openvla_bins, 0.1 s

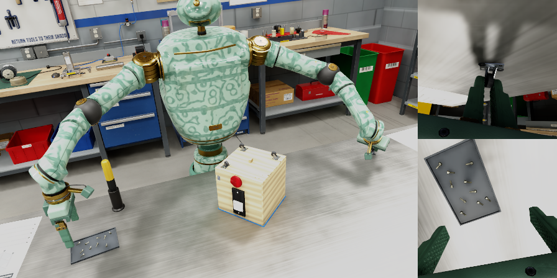R -408 271 897, 9 88 46, 26 43 -86, 105. L 717 38 1305, 48 36 80, -72 -35 60, 10. Base. Camera 730, -9 -88 -46

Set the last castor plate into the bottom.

128 128 128 128 128 128 243 128 130 128 128 128 128 0 128 128 128
